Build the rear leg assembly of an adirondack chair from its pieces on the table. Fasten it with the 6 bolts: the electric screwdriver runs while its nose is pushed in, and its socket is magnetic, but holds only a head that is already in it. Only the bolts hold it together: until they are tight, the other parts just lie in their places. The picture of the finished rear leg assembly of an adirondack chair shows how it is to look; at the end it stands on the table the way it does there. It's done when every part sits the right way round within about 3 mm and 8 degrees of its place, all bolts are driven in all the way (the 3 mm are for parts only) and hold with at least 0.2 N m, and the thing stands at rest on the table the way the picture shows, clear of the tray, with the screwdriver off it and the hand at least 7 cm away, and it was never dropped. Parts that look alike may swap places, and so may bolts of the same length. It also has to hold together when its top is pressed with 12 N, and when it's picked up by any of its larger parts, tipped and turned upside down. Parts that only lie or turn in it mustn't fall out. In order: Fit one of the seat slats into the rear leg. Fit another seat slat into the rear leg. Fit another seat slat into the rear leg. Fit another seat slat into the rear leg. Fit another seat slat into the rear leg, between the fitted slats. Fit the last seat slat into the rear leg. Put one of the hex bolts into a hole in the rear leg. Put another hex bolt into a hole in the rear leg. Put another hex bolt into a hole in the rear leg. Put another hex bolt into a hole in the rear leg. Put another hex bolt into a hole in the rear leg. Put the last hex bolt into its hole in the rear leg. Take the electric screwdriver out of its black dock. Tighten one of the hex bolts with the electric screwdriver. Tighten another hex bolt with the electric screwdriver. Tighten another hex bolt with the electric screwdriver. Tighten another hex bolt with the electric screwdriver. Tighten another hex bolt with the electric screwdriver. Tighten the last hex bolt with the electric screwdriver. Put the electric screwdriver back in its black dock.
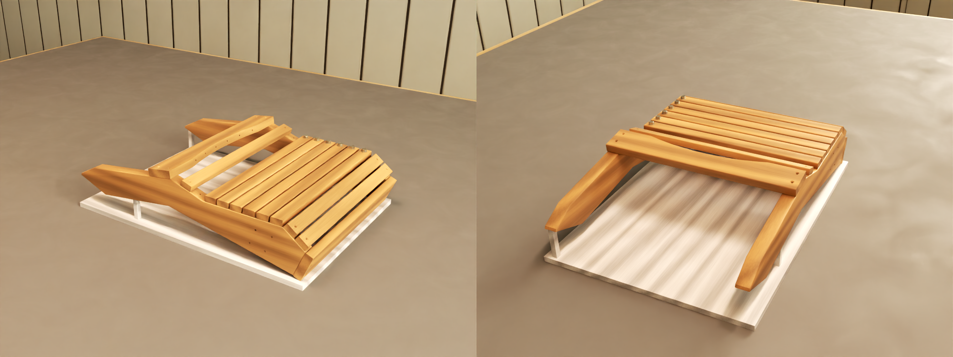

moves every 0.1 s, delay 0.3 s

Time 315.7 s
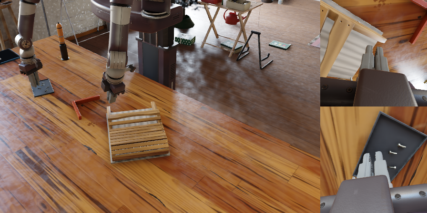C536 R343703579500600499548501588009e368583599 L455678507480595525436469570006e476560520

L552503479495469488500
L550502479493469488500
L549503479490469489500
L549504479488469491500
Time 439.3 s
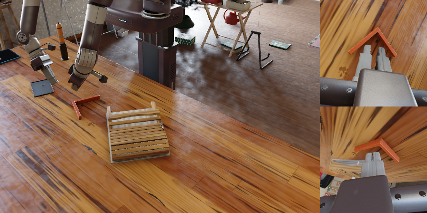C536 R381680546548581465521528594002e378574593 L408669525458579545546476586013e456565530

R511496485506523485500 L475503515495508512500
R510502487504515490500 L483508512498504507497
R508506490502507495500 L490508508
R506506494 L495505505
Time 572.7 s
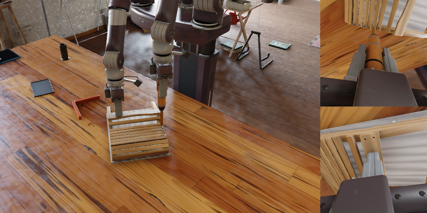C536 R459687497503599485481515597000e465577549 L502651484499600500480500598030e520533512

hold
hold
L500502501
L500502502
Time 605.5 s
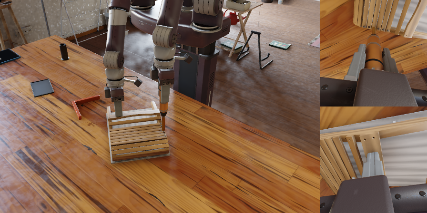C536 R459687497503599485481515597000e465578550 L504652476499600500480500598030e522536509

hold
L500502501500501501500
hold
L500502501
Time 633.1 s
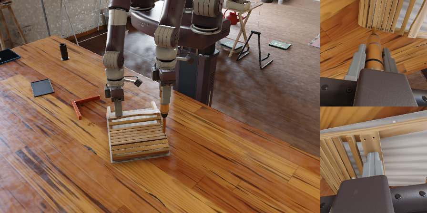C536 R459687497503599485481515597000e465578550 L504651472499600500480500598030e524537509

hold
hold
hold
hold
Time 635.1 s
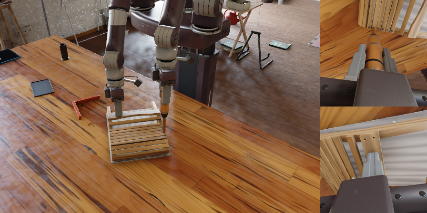C536 R459687497503599485481515597000e465578550 L504651472499600500480500598030e524537509

hold
hold
hold
L500502501
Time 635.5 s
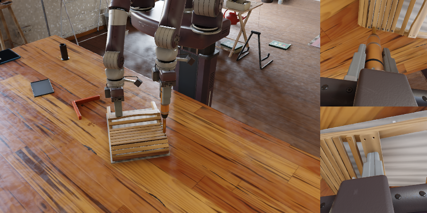C536 R459687497503599485481515597000e465578550 L505652472499600500480499598030e524538508

L500502501
hold
hold
L500502502
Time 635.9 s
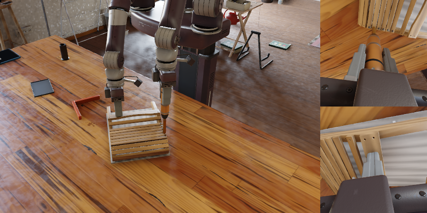C536 R459687497503599485481515597000e465578550 L505652472499600500480500598030e524538508

hold
L500503501
hold
hold
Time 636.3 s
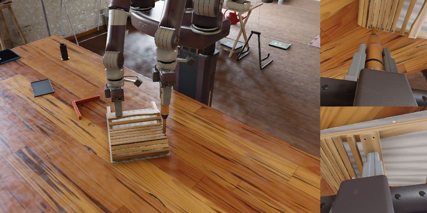C536 R459687497503599485481515597000e465578550 L505652472499600500480500598030e523538508

hold
hold
hold
L500503501
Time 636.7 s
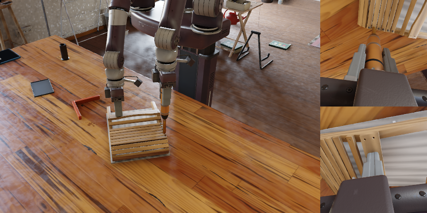C536 R459687497503599485481515597000e465578550 L505652472499600500480500598030e523538508

hold
hold
hold
hold
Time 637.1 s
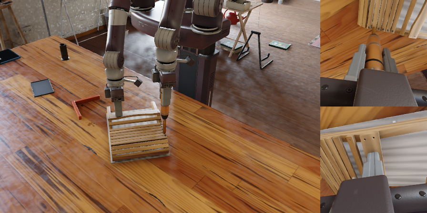C536 R459687497503599485481515597000e465578550 L505653472499600500480500598030e523538508

hold
hold
hold
hold
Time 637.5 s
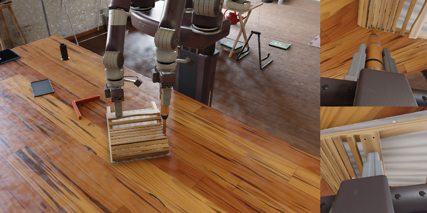C536 R459687497503599485481515597000e465578550 L505653472499600500480500598030e523538508

L500503501
hold
hold
hold
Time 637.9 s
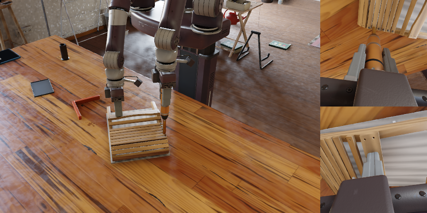C536 R459687497503599485481515597000e465578550 L505653472499600500480500598030e523539508

hold
hold
L500503501
hold
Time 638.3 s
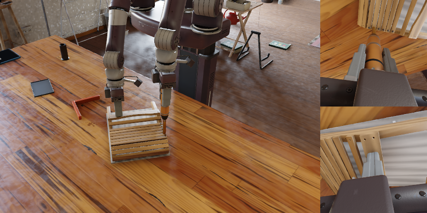C536 R459687497503599485481515597000e465578550 L505653472499600500480500598030e523539508

hold
hold
hold
L500503501
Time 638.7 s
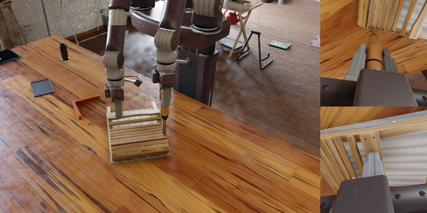C536 R459687497503599485481515597000e465578550 L505653472499600500480500598030e523539508

hold
hold
hold
hold
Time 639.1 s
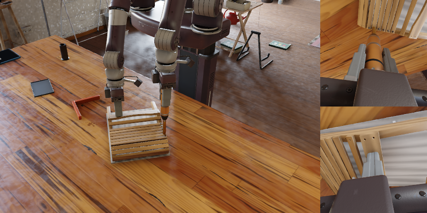C536 R459687497503599485481515597000e465578550 L505653472499600500480500598030e523539508

hold
hold
L500503501
hold
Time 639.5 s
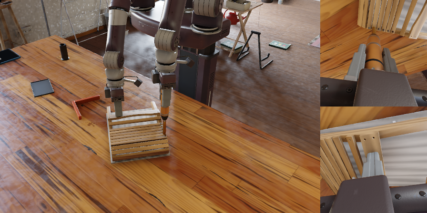C536 R459687497503599485481515597000e465578550 L505654472499600500480500598030e523539508

hold
hold
hold
hold
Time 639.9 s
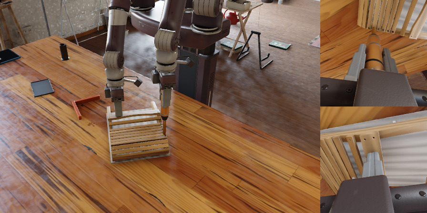C536 R459687497503599485481515597000e465578550 L505654472499600500480500598030e523539508

hold
L500503501
hold
hold
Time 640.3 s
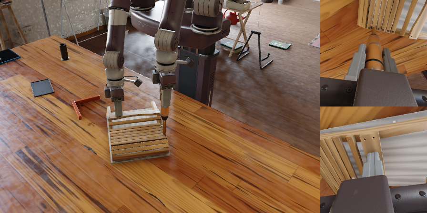C536 R459687497503599485481515597000e465578550 L505654472499600500480500598030e523539507

hold
hold
Le500505502
hold
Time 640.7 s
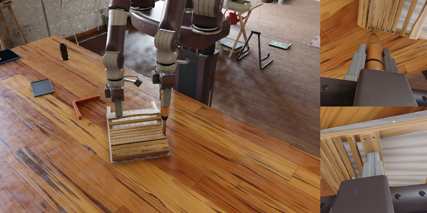C536 R459687497503599485481515597000e465578550 L505654472499600500480500598030e523539507

hold
hold
hold
hold
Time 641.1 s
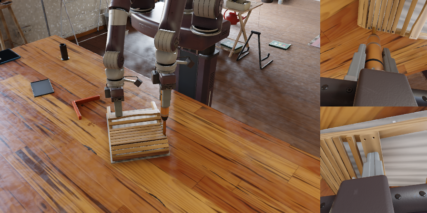C536 R459687497503599485481515597000e465578550 L505654472499600500480500598030e523540508

hold
hold
hold
hold
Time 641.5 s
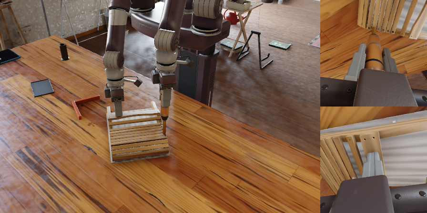C536 R459687497503599485481515597000e465578550 L505654472499600500480500598030e523540508

hold
hold
hold
hold
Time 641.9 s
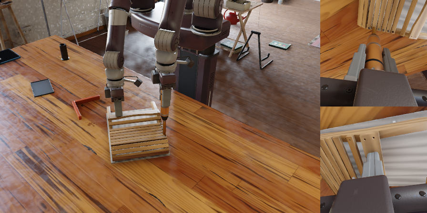C536 R459687497503599485481515597000e465578550 L505654472499600500480500598030e523540508

hold
hold
L500501502
L500497502
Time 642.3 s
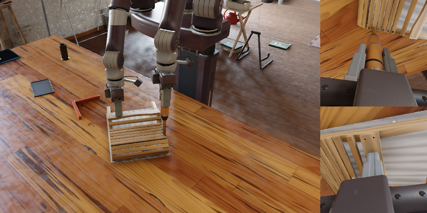C536 R459687497503599485481515597000e465578550 L505654472499600500480500598030e523540508

L500492501
L501490498
L501487495
L501492494500499499500
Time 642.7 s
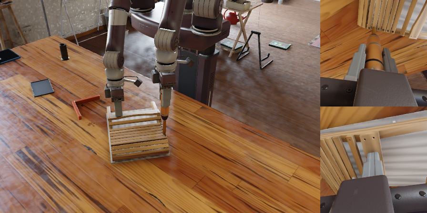C536 R459687497503599485481515597000e465578550 L505653472499600500480500598030e524539509

L502497493
L502499495
hold
hold
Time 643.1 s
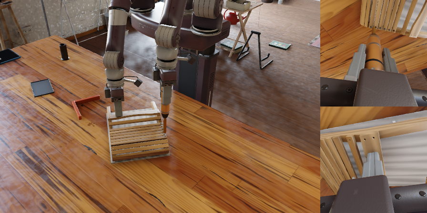C536 R459687497503599485481515597000e465578550 L505650470499600500480500598030e525538509

hold
hold
hold
hold
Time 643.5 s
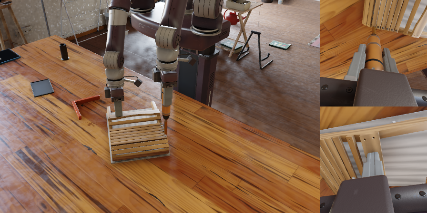C536 R459687497503599485481515597000e465578550 L506650469499600500480500598030e525538508

hold
hold
hold
hold
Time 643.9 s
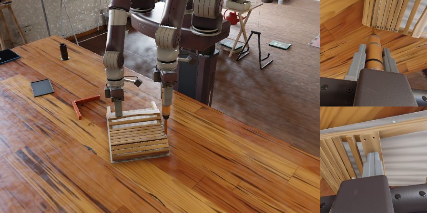C536 R459687497503599485481515597000e465578550 L506650469499600500480500598030e525538508

hold
hold
hold
hold
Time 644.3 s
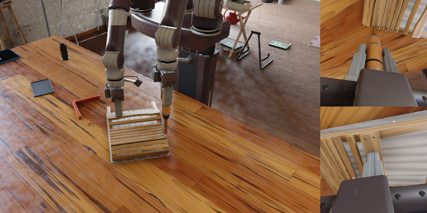C536 R459687497503599485481515597000e465578550 L506650469499600500480500598030e525538508

hold
hold
hold
hold
